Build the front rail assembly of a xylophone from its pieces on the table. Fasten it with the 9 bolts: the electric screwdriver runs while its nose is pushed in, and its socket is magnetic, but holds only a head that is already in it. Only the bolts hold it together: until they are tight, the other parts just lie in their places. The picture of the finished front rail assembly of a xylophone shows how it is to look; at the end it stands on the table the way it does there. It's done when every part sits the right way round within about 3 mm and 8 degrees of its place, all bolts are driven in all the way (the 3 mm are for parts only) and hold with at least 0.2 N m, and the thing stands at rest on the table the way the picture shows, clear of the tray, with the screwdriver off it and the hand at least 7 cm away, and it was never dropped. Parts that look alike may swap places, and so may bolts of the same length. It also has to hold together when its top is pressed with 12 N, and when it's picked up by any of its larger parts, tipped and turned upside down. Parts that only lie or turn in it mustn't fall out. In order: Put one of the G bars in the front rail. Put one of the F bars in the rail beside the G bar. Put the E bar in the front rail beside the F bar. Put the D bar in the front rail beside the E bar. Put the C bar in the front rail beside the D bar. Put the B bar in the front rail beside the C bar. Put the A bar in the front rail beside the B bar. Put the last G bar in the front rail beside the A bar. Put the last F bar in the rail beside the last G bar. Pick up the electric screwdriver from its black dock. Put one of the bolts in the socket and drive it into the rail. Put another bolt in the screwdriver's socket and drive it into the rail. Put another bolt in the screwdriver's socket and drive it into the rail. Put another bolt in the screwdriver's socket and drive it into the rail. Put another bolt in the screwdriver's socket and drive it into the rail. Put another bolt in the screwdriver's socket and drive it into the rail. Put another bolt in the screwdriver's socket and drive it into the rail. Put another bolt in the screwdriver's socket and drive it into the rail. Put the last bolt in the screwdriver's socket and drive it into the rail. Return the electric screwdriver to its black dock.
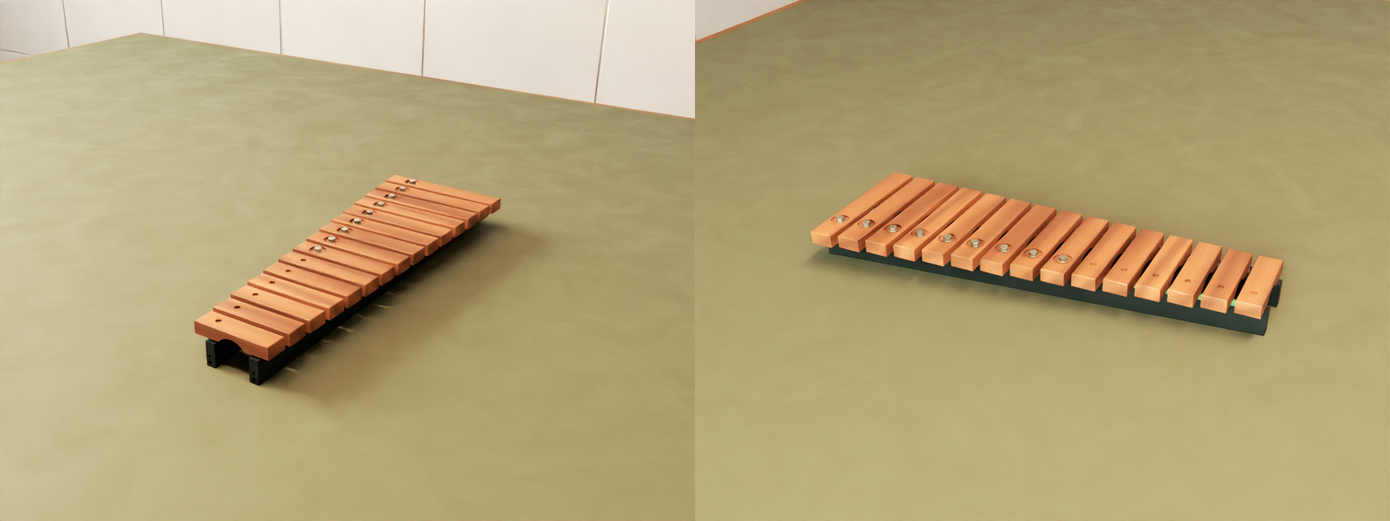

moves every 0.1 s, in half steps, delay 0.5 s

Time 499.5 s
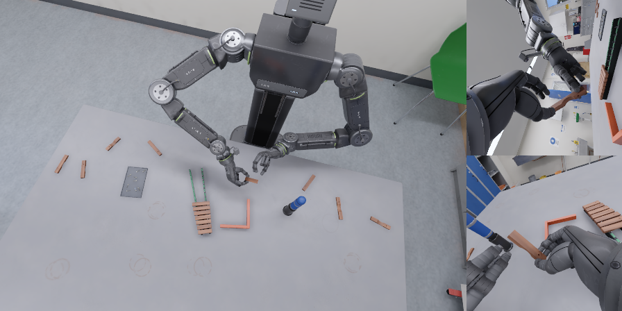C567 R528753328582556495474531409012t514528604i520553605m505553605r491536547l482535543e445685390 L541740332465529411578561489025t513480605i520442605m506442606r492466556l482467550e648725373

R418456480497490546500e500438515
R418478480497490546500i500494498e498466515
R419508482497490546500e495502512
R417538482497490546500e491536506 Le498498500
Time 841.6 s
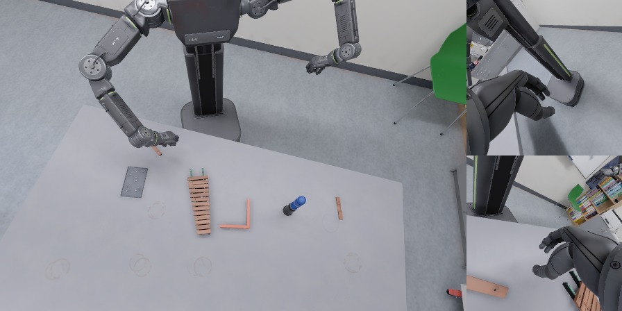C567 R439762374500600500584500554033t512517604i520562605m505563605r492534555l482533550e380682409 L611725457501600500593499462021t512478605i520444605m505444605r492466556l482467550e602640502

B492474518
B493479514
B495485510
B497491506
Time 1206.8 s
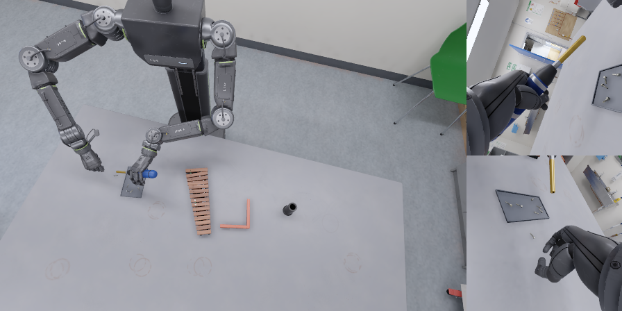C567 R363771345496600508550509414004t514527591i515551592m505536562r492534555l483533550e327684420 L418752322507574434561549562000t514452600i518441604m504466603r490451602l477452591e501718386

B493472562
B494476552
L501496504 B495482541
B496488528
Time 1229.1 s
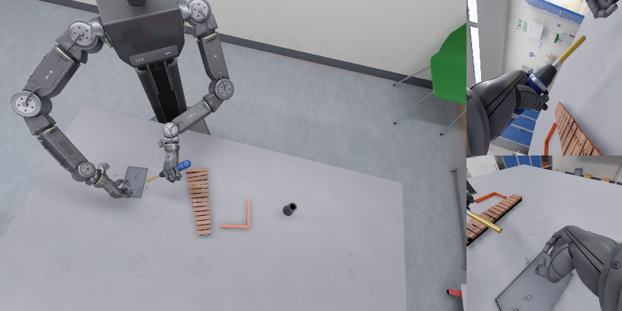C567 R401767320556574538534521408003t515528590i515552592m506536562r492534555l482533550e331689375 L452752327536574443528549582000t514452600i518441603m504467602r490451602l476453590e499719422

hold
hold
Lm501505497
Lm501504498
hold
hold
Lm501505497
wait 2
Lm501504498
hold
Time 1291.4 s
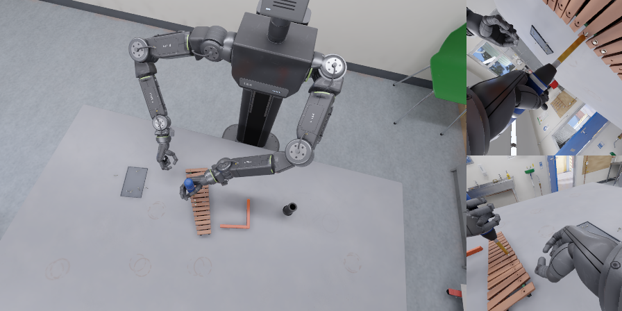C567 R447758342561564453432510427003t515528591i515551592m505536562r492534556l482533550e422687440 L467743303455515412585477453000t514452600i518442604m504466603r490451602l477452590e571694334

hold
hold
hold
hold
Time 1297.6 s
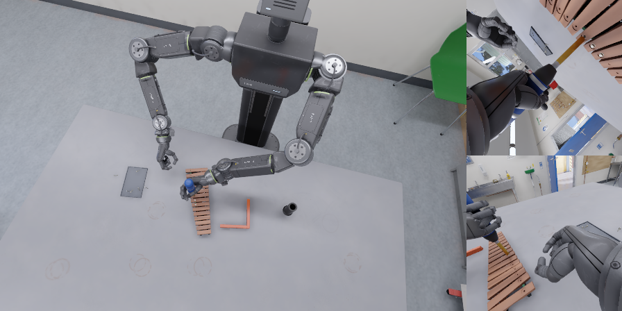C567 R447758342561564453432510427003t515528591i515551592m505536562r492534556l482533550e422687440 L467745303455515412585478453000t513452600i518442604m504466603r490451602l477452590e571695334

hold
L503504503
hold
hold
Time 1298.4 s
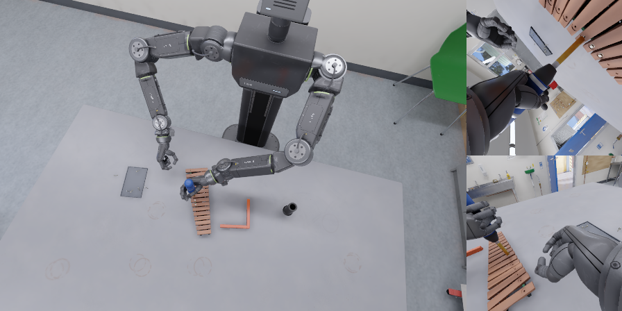C567 R447758342561564453432510427003t515528591i515551592m505536562r492534556l482533550e422687440 L467745303455516412585477453000t513453601i518442604m504466603r490451602l477452590e571695335

hold
L502504501
hold
L503504503
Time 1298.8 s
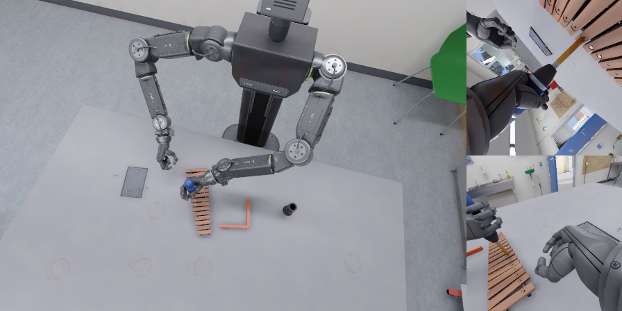C567 R447758342561564453432510427003t515528591i515551592m505536562r492534556l482533550e422687440 L467745303455516412585477453000t513453601i518442604m504466603r490451602l477452590e571695335

Lm501503499
hold
hold
Lm501504497
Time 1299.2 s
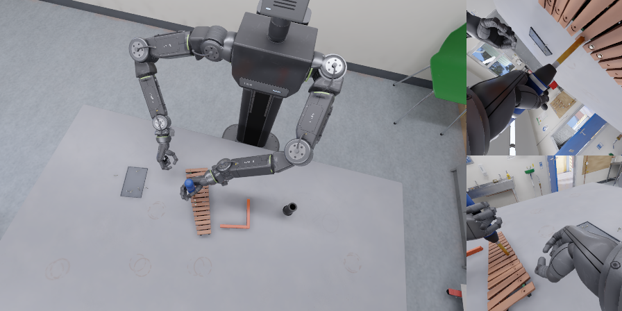C567 R447758342561564453432510427003t515528591i515551592m505536562r492534556l482533550e422687440 L467746303455515412585477453000t513453601i518441604m504466603r490451602l477452590e571695335

Lm501505497
hold
L502504501
Lt500486493
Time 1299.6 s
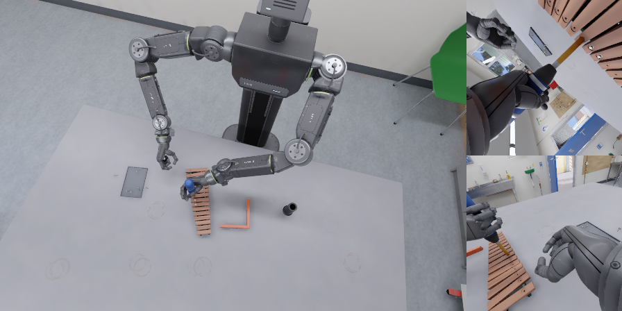C567 R447758342561564453432510427003t515528591i515551592m505536562r492534556l482533550e422687440 L467746303455515412585477453000t513453601i518441604m503466603r490451602l477452590e571696335

hold
hold
Lt500487493
hold
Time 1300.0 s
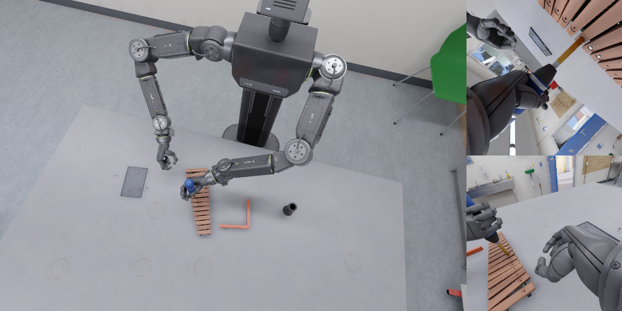C567 R447758342561564453432510427003t515528591i515551592m505536562r492534556l482533550e422687440 L467746303455515412585477453000t514453601i518441604m504466603r490451602l477452590e571696335

L503504503
hold
Lt499489494l501501500
hold
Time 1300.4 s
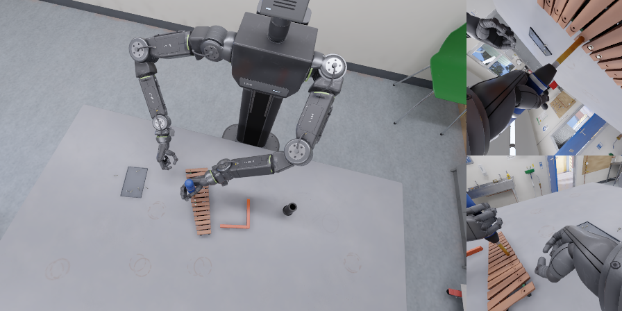C567 R447758342561564453432510427003t515528591i515551592m505536562r492534556l482533550e422687440 L467746303455515412585477453000t514453601i518441604m504466603r490451602l477452590e571696335

hold
Lt499489495l501500500
L500498502
L502494501t500488494
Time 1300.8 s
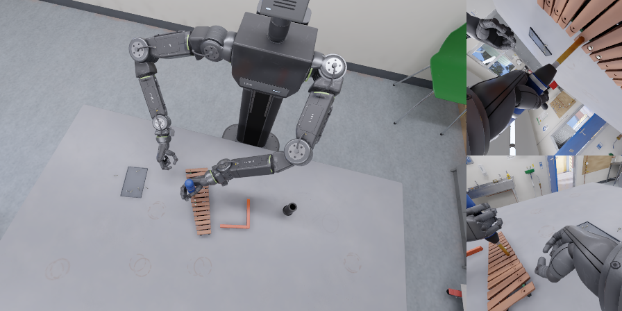C567 R447758342561564453432510427003t515528591i515551592m505536562r492534556l482533550e422687440 L467746303455515412585478453000t514452600i518441604m504466603r490451602l477452590e571696335

L502492501
hold
hold
hold
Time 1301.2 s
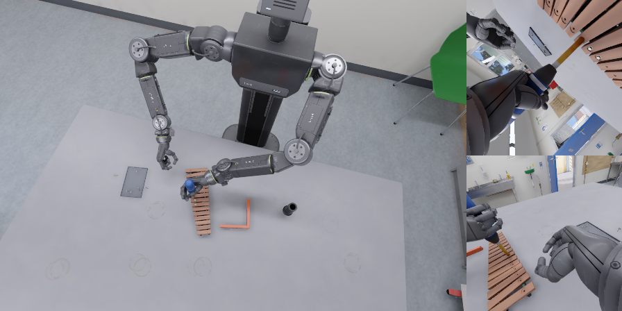C567 R447758342561564453432510427003t515528591i515551592m505536562r492534556l482533550e422687440 L467746303456515412585478453000t514452600i518441604m504466603r490451602l477453590e571696335

Lt499488494l500501500
hold
hold
Ll499500500
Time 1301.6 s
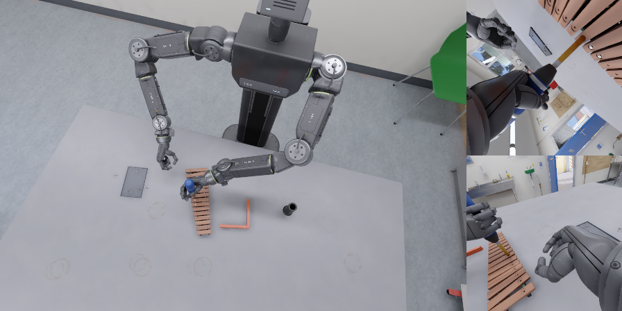C567 R447758342561564453432510427003t515528591i515551592m505536562r492534556l482533550e422687440 L467746303455515412585477453000t514453601i518441604m504466603r490451602l478452591e571696335

Ll500499500
hold
hold
Li501502500l500501500
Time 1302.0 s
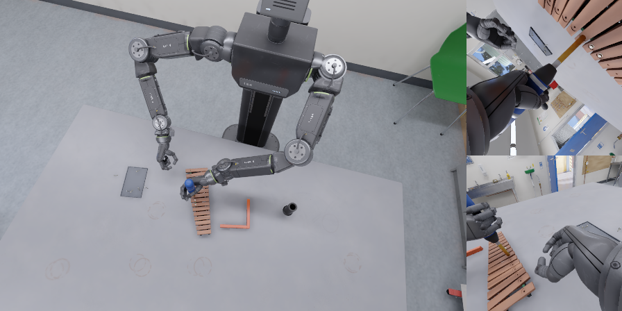C567 R447758342561564453432510427003t515528591i515551592m505536562r492534556l482533550e422687440 L467746303455515412585477453000t514453601i518441604m504466603r490451602l477453591e571696335

hold
hold
hold
Ll501500500
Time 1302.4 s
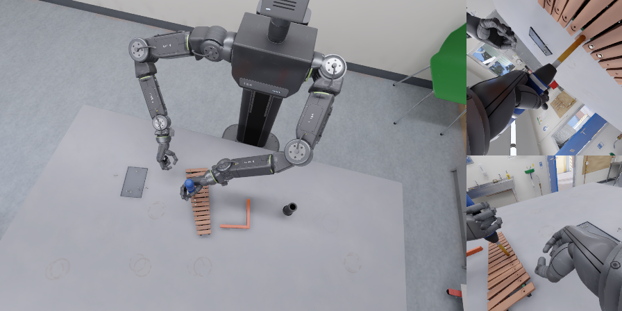C567 R447758342561564453432510427003t515528591i515551592m505536562r492534556l482533550e422687440 L467746303455515412585477453000t514453601i518441604m504466603r490451602l477452591e571696335

hold
hold
hold
hold
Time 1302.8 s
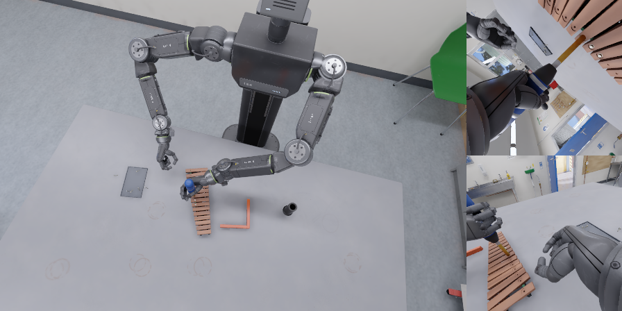C567 R447758342561564453432510427003t515528591i515551592m505536562r492534556l482533550e422687440 L467746303455515412585477453000t514453601i519441604m504466603r490451602l477452591e571696335

hold
hold
hold
hold
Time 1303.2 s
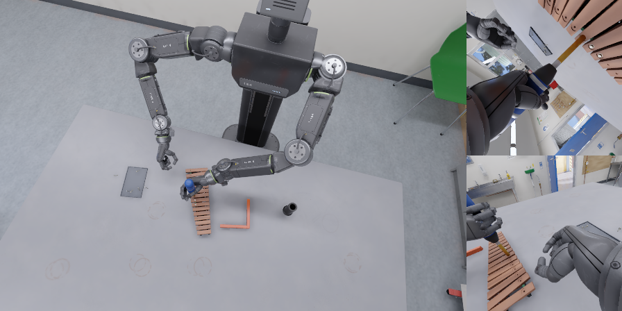C567 R447758342561564453432510427003t515528591i515551592m505536562r492534556l482533550e422687440 L467746303455515412585477453000t514453601i519441604m504466603r490451602l477452591e571696335

hold
hold
hold
L503498497504500501500
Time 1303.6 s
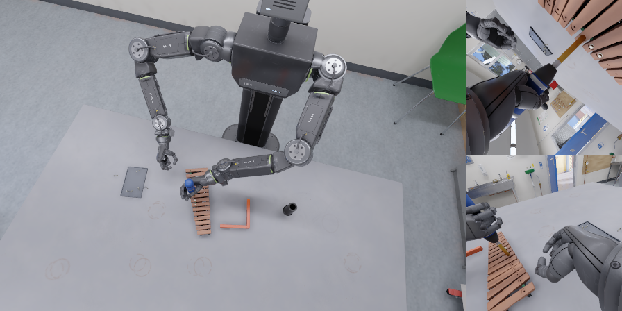C567 R447758342561564453432510427003t515528591i515551592m505536562r492534556l482533550e422687440 L467746303455515412585477453000t514453601i519441604m504466603r490451602l477452591e571696335

L503500489513500501500
L503502479523500500500e498492499
L504506468532500502500
L504510460537500501500
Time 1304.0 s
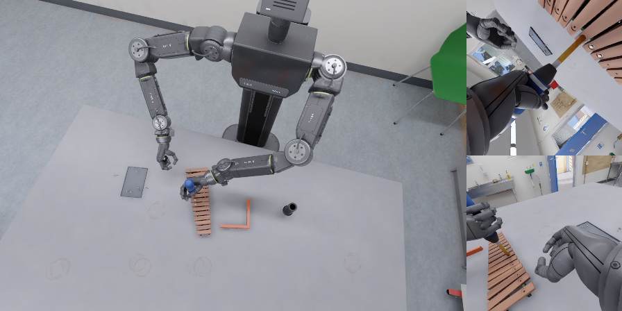C567 R447758342561564453432510427003t515528591i515551592m505536562r492534556l482533550e422687440 L467746303455515412585477453000t514453601i519441604m504466603r490451602l477452591e571696335

L504514458542500502500
L504518458544500501500
L504520460544500501500
L503520464539500500500
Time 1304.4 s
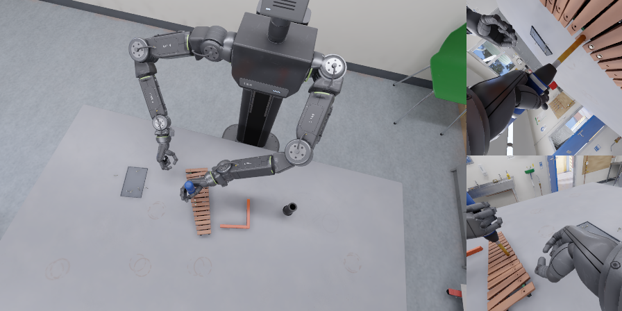C567 R447758342561564453432510427003t515528591i515551592m505536562r492534556l482533550e422687440 L467746301455520413585481452000t514453601i519441604m504466603r490451602l477452591e571695335

L505514472533500502500
L503502481523500502500
L505490486513500501500
L504484493
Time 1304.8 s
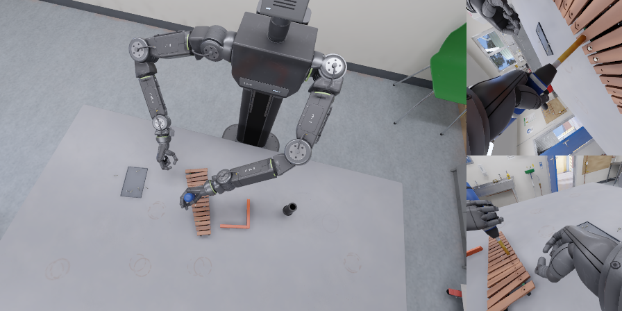C567 R447758342561564453432510427003t515528591i515551592m505536562r492534556l482533550e422687440 L467749294455539420586493449000t514453601i519441604m504466603r490451602l477452591e570696335

L505486497502500500500
hold
hold
hold
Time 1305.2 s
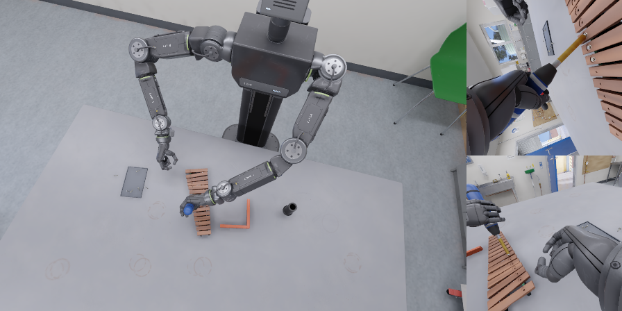C567 R447758342561564453432510427003t515528591i515551592m505536562r492534556l482533550e422687440 L467753289454554429586504448000t514453601i519441604m504466603r490451602l477452591e566698338

hold
hold
hold
Lm501505497
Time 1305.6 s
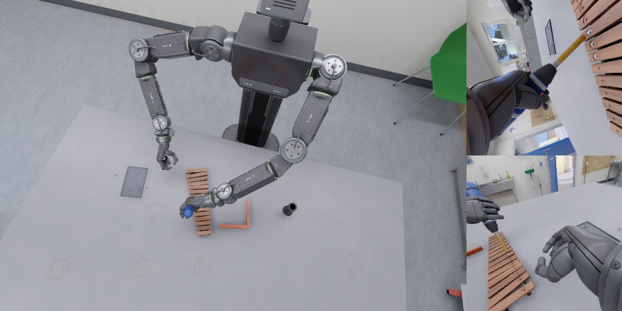C567 R447758342561564453432510427003t515528591i515551592m505536562r492534556l482533550e422687440 L467752287454556430585506448000t514453601i519441604m504466603r490451602l477452591e566696337

hold
hold
Lm501504498
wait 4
Lt500488494
hold
Li499503499
hold
hold
hold
Ll500501500
hold
hold
hold
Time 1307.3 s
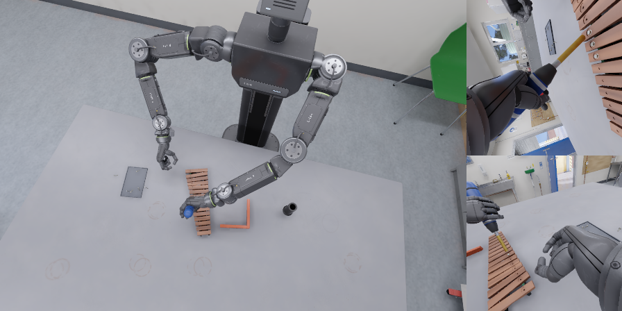C567 R447758342561564453432510427003t515528591i515551592m505536562r492534556l482533550e422687440 L467752287454556430585506448000t514452601i518441603m504466603r490451602l477452591e566696337

hold
hold
hold
hold
Ll499500500
hold
hold
hold
Ll501500500
hold
hold
Lt499488494
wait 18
Li501502500
hold
hold
hold
hold
hold
hold
hold
Ll501501499
hold
hold
Ll500501500
hold
Lt500488494
hold
hold
hold
hold
hold
hold
hold
hold
hold
hold
hold
hold
hold
Ll501500500
hold
hold
hold
Ll500501500
hold
hold
hold
Li499503500m501505497l500499500
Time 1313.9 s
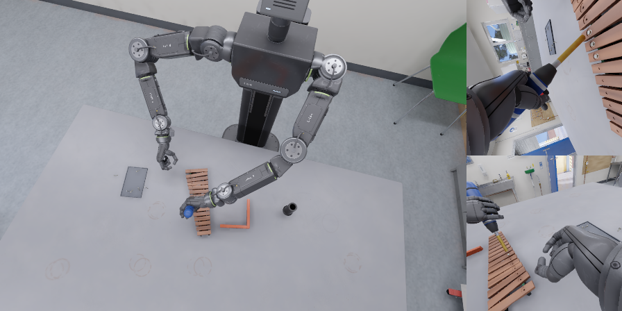C567 R447758342561564453432510427003t515528591i515551592m505536562r492534556l482533550e422687440 L467752287454556430585506448000t514452601i519441604m504466603r490451602l477453590e566696337

hold
hold
Lm501504498l500501500
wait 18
Ll499500500
hold
hold
hold
Ll501500500
Lt499488494
hold
hold
Lm501504498
hold
hold
hold
hold
hold
hold
hold
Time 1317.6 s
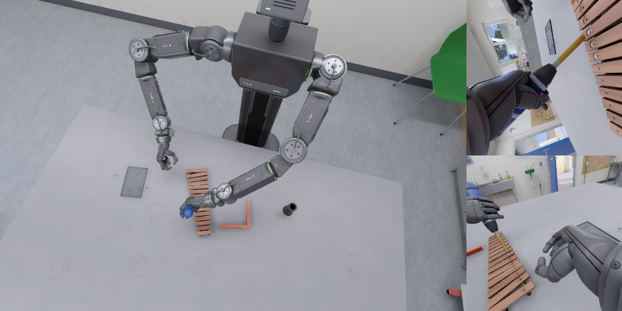C567 R447758342561564453432510427003t515528591i515551592m505536562r492534556l482533550e422687440 L467752287454556430585506448000t514452601i518441604m504466603r490451602l477452591e566696337

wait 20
Ll501501500
hold
Lt500488494
hold
hold
hold
hold
hold
hold
Li501503500
hold
hold
hold
hold
hold
Ll499500500
hold
hold
hold
Ll501500500
hold
hold
hold
hold
R500498502500502502500 L502494501
R488502503507510504500 L502482500
R472508503516520506500 L502466500
R458514507525530508500 L501446512497500505500
R452516506529534509500 L501432529497502511500
R453516508532536510500 L500428556492502518500
R453514508532536512500 L499430577489502523500
R453514508532536512500 L495436592489502528500e547520492
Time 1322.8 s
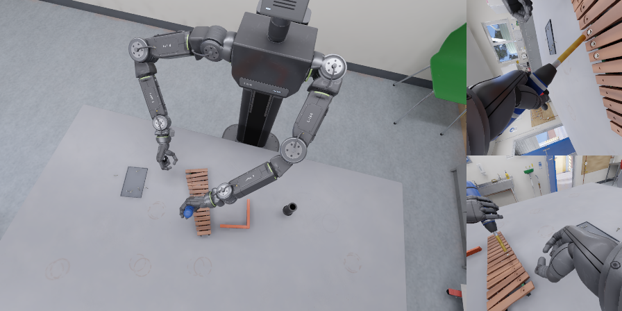C567 R446758342559565452431511428003t515528591i515551592m505536562r492534556l482533550e422686440 L467751287454556430585506448000t514452601i519441604m504466603r490451602l477452591e566696337

R450514507530536511500 L495438600487504530500e540534502
R450516505530536511500 L493440601487504530500i499503499l501501499
R450514505530536511500 L496442596487504530500e522542515
R452516504530536511500 L497450583490502525500
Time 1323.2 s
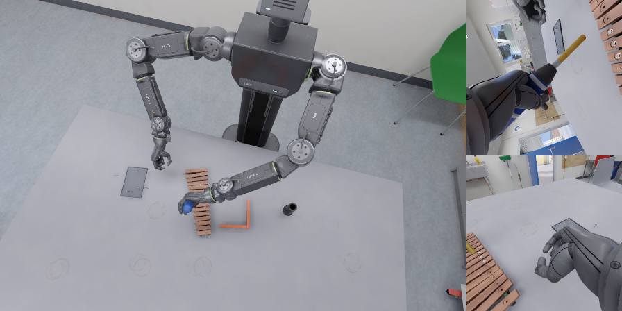C567 R438761343547575453418517445004t515528591i515551592m505536562r492534556l482533550e420683437 L466741291451551429585509448000t514452601i519441604m504466603r490451602l477452591e572690332

R451514502530536511500 L498460566491502521500
R451514500530536511500 L500474541493502514500
R452514500530536513500 L502488522
R451514500530538513500
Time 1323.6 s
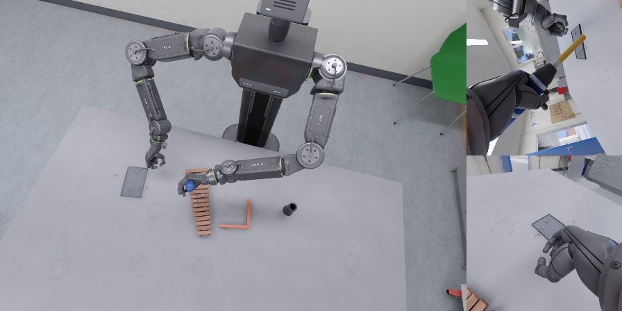C567 R428764344533585459408520467004t515528591i515551592m505536562r492534556l482533550e420685433 L465730307443537427582518446000t514452601i518441604m504466603r490451602l477452591e580694331

R451516500530538513500
R451516500530538511500 L502496501l499500500
R451518500530536511500
R452520500530534511500e519504415
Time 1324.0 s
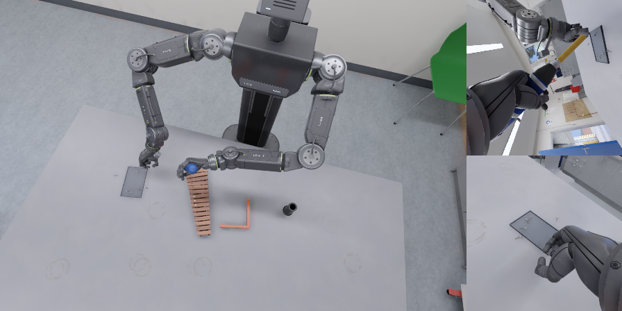C567 R420767345522592468403518487004t515528591i515551592m505536562r492534556l482533550e422689428 L464723318438526426579525444000t514452601i518441603m504466603r490451602l478452590e582699334

R453518502528532511500e515480405 Ll500501500
R463506501519524510500
R478496502510514508500e506482457
hold
